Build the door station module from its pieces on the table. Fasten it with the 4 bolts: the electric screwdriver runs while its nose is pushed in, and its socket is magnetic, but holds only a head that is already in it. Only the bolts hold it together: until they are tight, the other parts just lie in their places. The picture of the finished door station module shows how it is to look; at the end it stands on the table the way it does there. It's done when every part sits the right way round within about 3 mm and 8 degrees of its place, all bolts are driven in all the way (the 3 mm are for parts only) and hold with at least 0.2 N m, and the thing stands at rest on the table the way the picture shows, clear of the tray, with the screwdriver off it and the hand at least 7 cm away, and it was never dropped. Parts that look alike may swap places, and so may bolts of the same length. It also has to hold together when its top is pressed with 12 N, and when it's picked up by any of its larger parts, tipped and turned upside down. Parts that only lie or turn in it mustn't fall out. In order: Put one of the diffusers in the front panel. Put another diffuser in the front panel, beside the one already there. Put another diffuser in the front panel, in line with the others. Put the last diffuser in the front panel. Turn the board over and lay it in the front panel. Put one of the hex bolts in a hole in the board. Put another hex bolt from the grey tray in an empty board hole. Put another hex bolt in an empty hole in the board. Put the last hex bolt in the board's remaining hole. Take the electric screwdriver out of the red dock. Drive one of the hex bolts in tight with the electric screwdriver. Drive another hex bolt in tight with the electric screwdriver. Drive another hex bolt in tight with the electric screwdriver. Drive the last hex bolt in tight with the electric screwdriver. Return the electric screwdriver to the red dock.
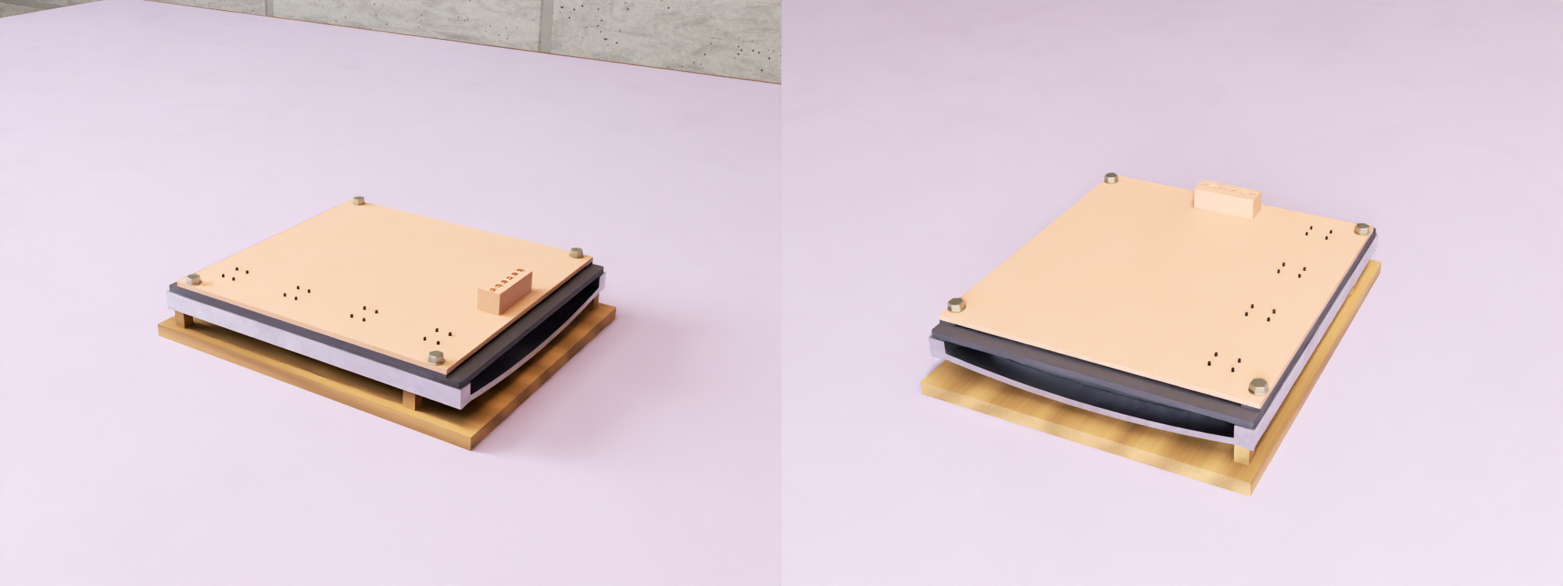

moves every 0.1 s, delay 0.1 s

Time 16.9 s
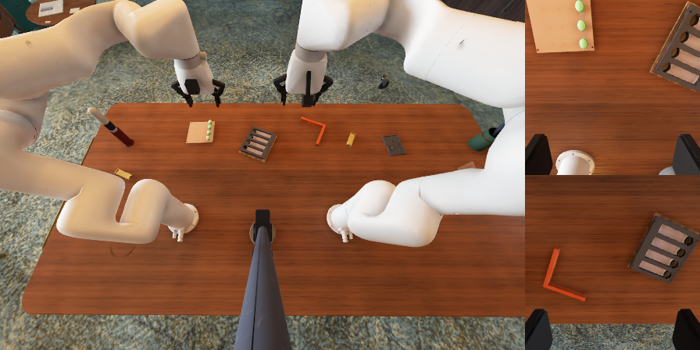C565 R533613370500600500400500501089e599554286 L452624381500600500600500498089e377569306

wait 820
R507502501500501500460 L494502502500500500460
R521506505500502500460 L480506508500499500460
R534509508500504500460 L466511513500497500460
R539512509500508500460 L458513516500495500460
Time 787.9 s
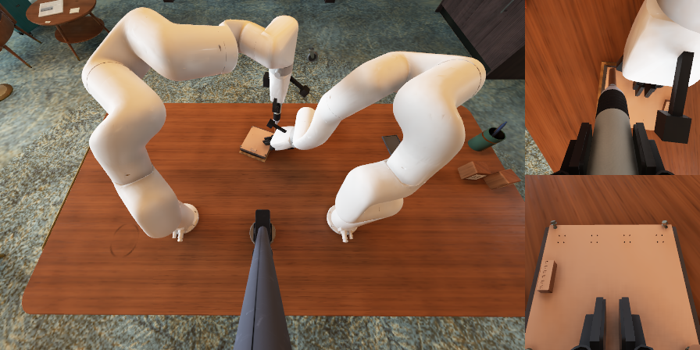C565 R508682382430564532541500591010e575558317 L519639393500600500472500404031e445561317

hold
hold
hold
hold
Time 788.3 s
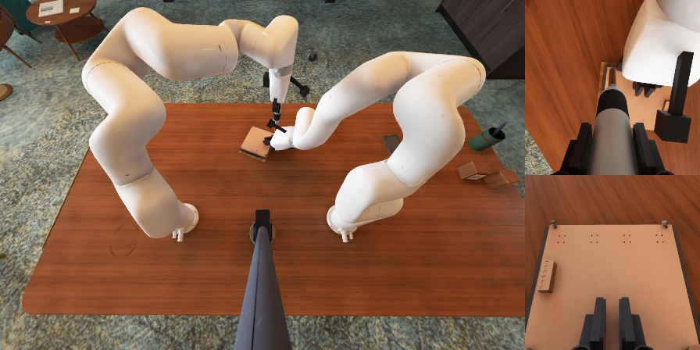C565 R508682382430564532541500591010e575558317 L518639393500600499472500404031e445561317

hold
hold
hold
hold
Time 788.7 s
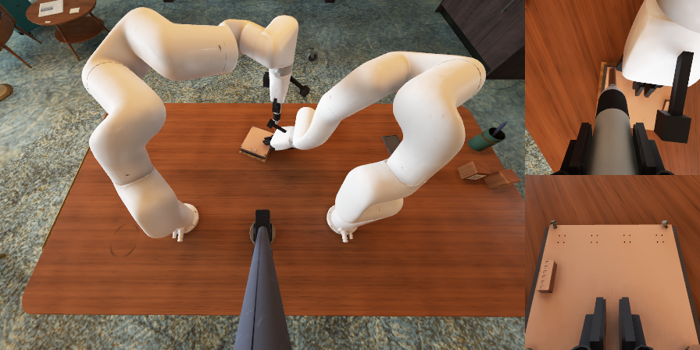C565 R508682382430564532541500591010e575558317 L518639393500600499472500404031e445561317

hold
hold
hold
hold
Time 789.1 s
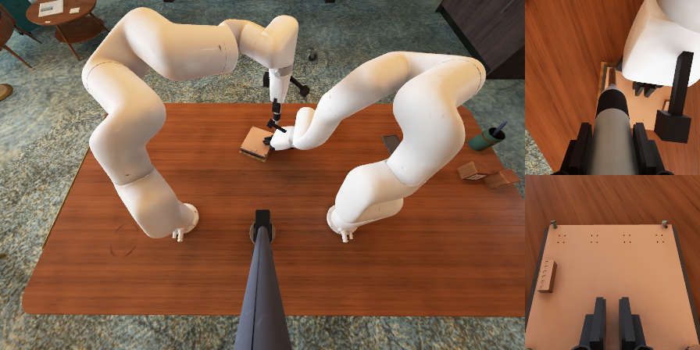C565 R508682382430564532541500591010e575558317 L518639393500600499472500404031e445561317

hold
hold
hold
hold
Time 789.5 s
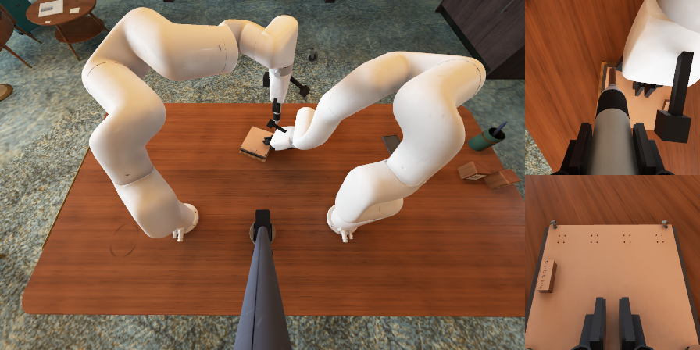C565 R508682382430564532541500591010e575558317 L518639393500600499472500404031e445561317

hold
hold
hold
hold
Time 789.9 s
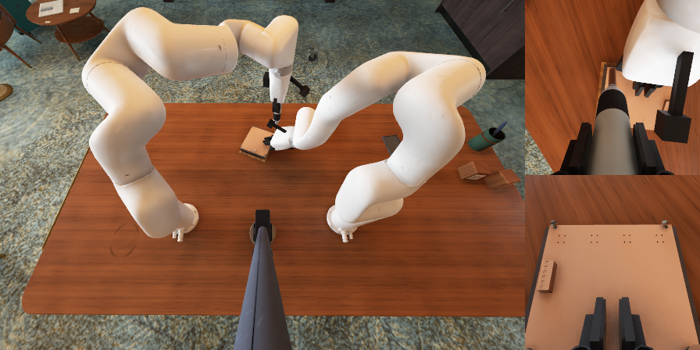C565 R508682382430564532541500591010e575558317 L518639393500600499472500404031e445561317

hold
hold
hold
hold
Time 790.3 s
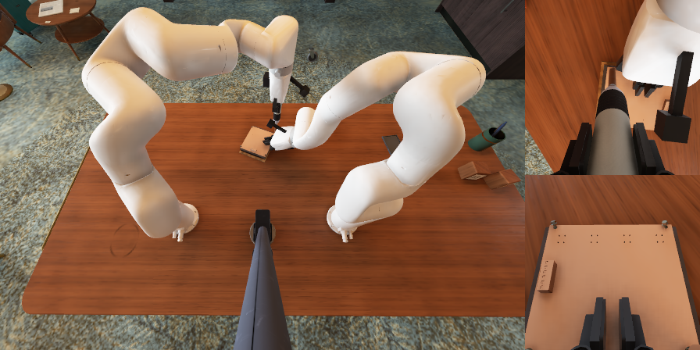C565 R508682382430564532541500591010e575558317 L518639393500600499472500404031e445561317

hold
hold
hold
hold
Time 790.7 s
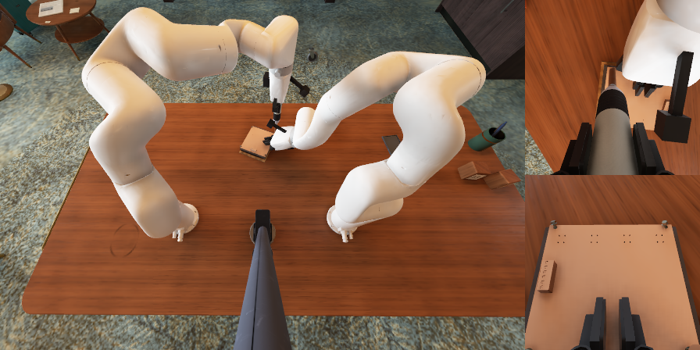C565 R508682382430564532541500591010e575558317 L518639393500600499472500404031e445561317

hold
hold
hold
hold
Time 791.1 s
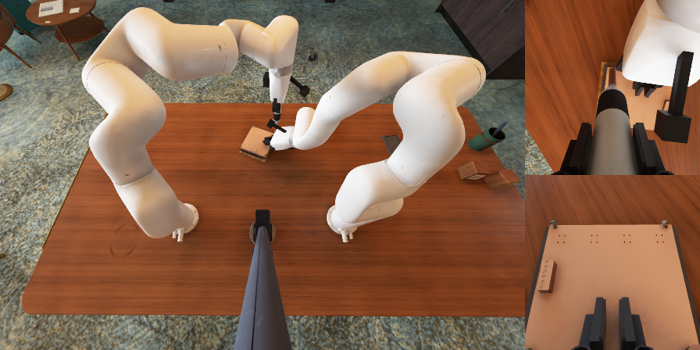C565 R508682382430564532541500591010e575558317 L518639393500600499472500404031e445561317

hold
hold
hold
hold
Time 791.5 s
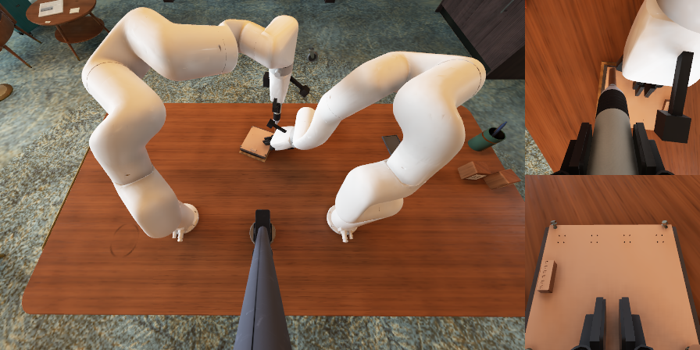C565 R508682382430564532541500591010e575558317 L518639393500600499472500404031e445561317

hold
hold
hold
hold
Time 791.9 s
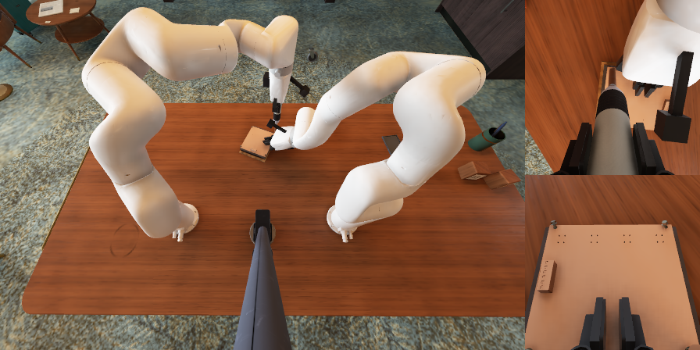C565 R508682382430564532541500591010e575558317 L518639393500600499472500404031e445561317

hold
hold
hold
hold
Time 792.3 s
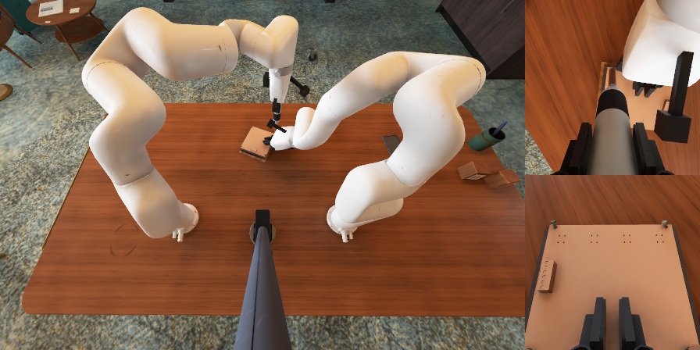C565 R508682382430564532541500591010e575558317 L518639393500600499472500404031e445561317

hold
hold
hold
hold
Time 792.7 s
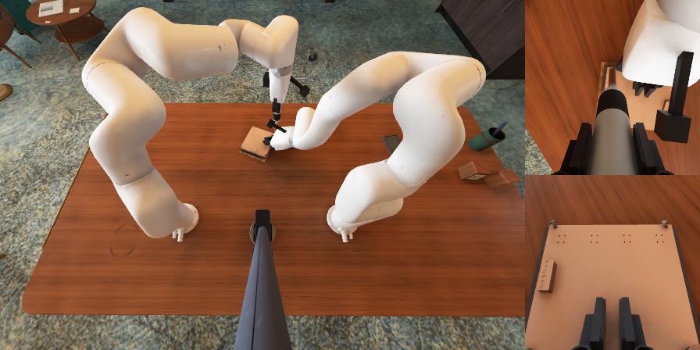C565 R508682382430564532541500591010e575558317 L518639393500600499472500404031e445561317

hold
hold
hold
hold
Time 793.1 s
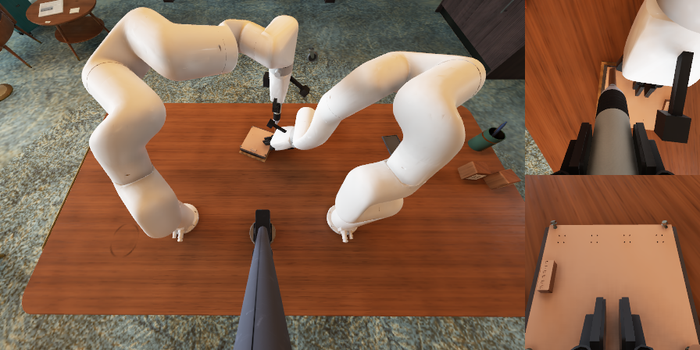C565 R508682382430564532541500591010e575558317 L518639393500600499472500404031e445561317

hold
hold
hold
hold
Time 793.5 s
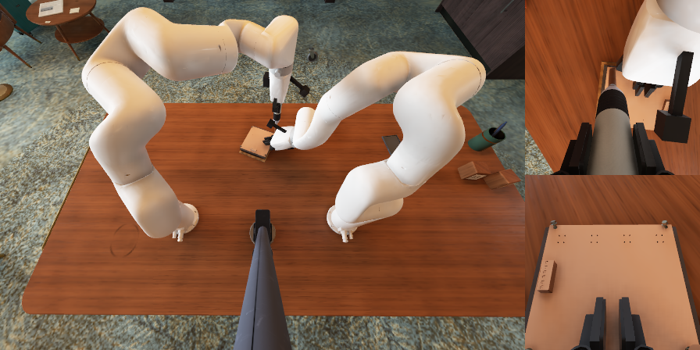C565 R508682382430564532541500591010e575558317 L518639393500600499472500404031e445561317

hold
hold
hold
hold
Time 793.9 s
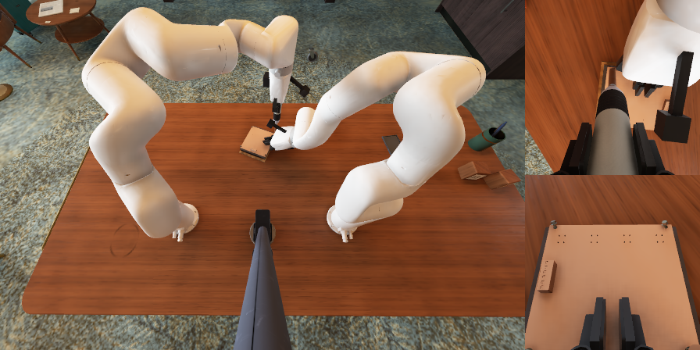C565 R508682382430564532541500591010e575558317 L518639393500600499472500404031e445561317

L500497500
L500492501
L501486501
L501484502
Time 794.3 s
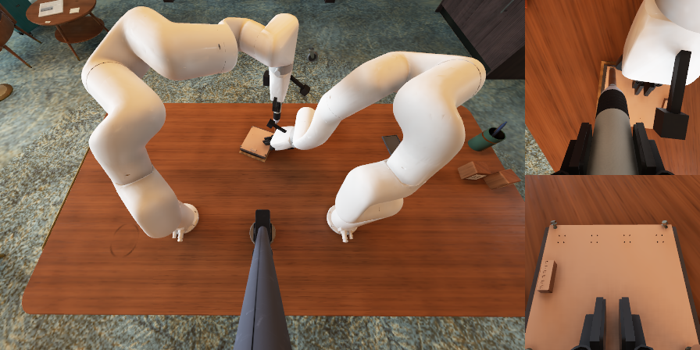C565 R508682382430564532541500591010e575558317 L518637393500600499472500404031e445561317

L501487501
L500494500500500501500
L500498500
hold
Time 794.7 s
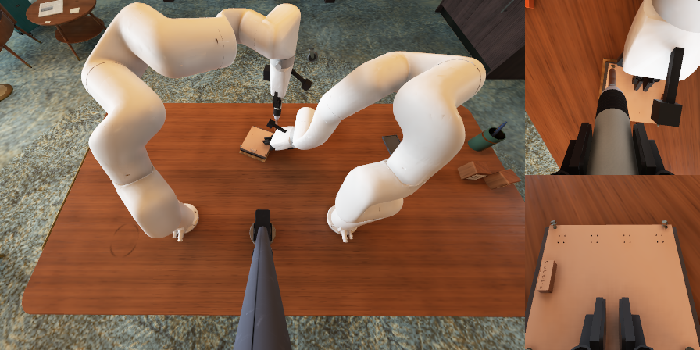C565 R508682382430564532541500591010e575558317 L519633393499600500472499404031e445561317

hold
hold
hold
hold
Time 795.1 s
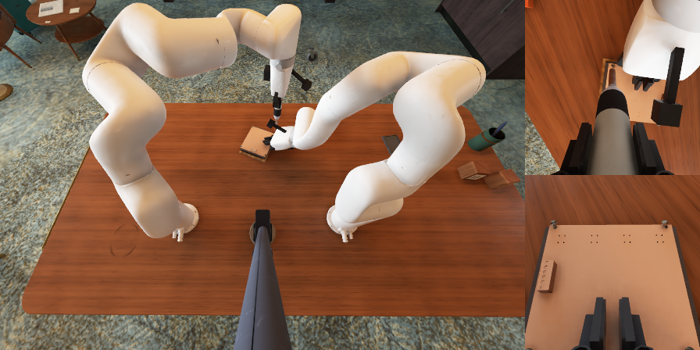C565 R508682382430564532541500591010e575558317 L519633394499600500472499404031e445561317

hold
hold
hold
hold
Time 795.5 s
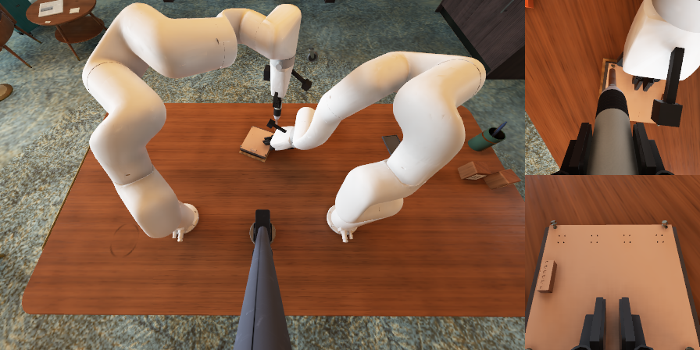C565 R508682382430564532541500591010e575558317 L519633394499600500472499404031e445561317

hold
hold
hold
hold
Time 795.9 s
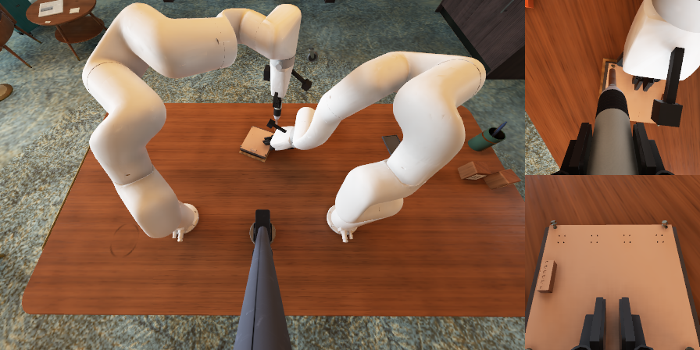C565 R508682382430564532541500591010e575558317 L519633394499600500472499404031e445561317

hold
hold
hold
hold
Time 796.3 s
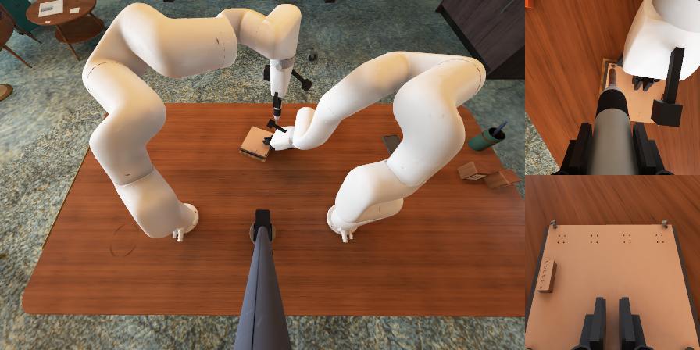C565 R508682382430564532541500591010e575558317 L519633394499600500472499404031e445561317

hold
hold
hold
hold
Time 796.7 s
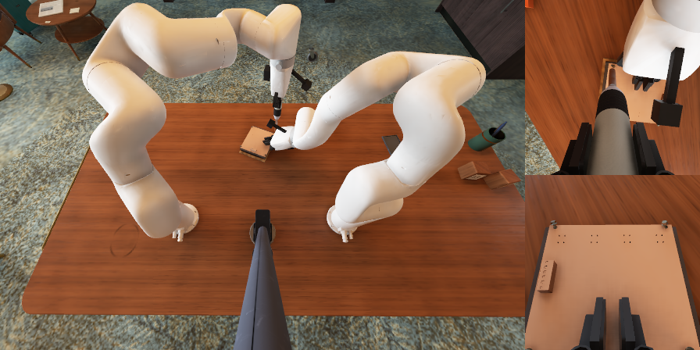C565 R508682382430564532541500591010e575558317 L519633394499600500472499404031e445561317

hold
hold
hold
hold
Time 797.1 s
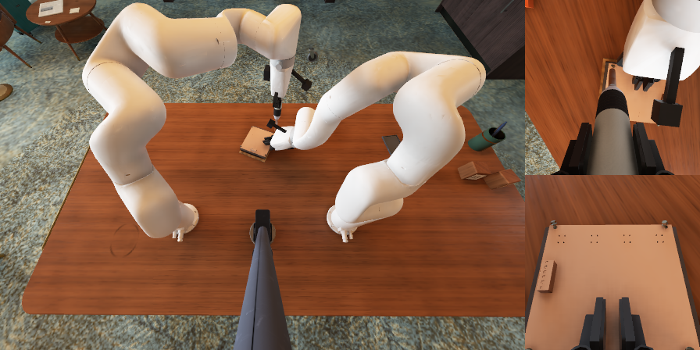C565 R508682382430564532541500591010e575558317 L519633394499600500472499404031e445561317

hold
hold
hold
hold
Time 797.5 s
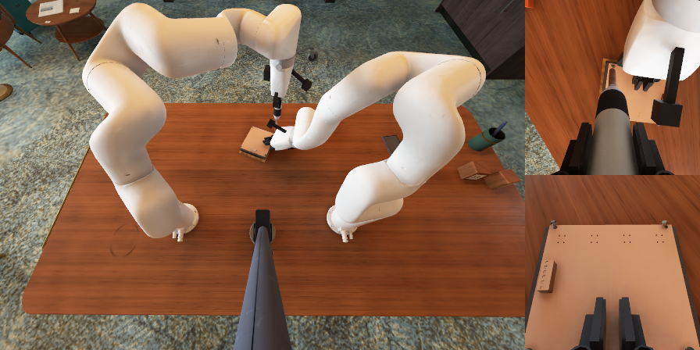C565 R508682382430564532541500591010e575558317 L519633394499600500472499404031e445561317

hold
hold
hold
hold
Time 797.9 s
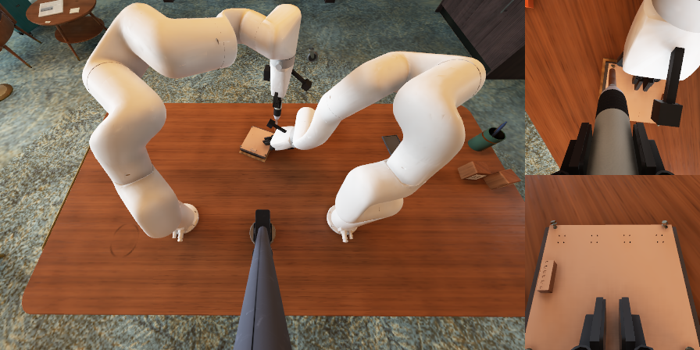C565 R508682382430564532541500591010e575558317 L519633394499600500472499404031e445561317

hold
hold
hold
hold
hold
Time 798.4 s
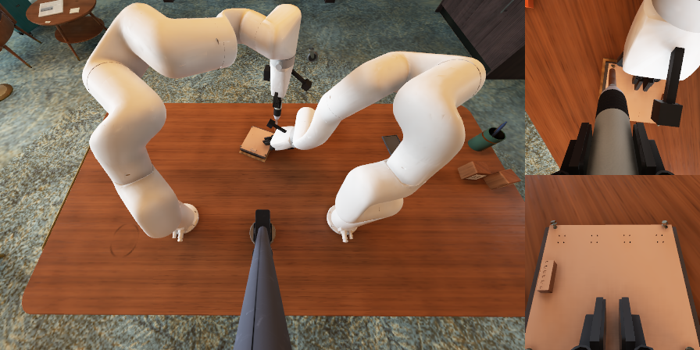C565 R508682382430564532541500591010e575558317 L519633394499600500472499404031e445561317

hold
hold
hold
hold
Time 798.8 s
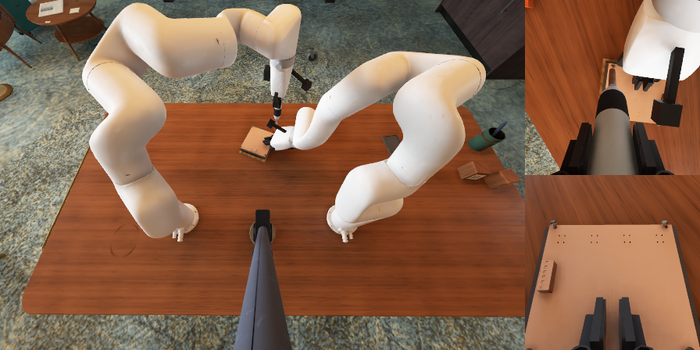C565 R508682382430564532541500591010e575558317 L519633394499600500472499404031e445561317

hold
hold
hold
hold
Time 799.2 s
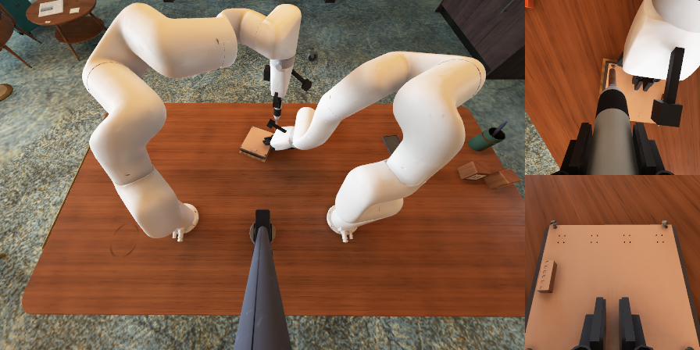C565 R508682382430564532541500591010e575558317 L519633394499600500472499404031e445561317

hold
hold
hold
hold
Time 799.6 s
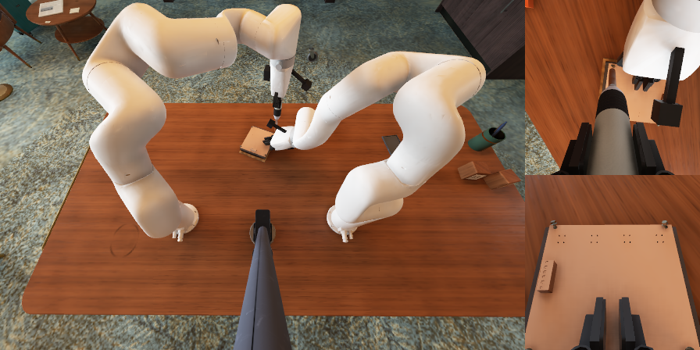C565 R508682382430564532541500591010e575558317 L519633394499600500472499404031e445561317

hold
hold
hold
hold
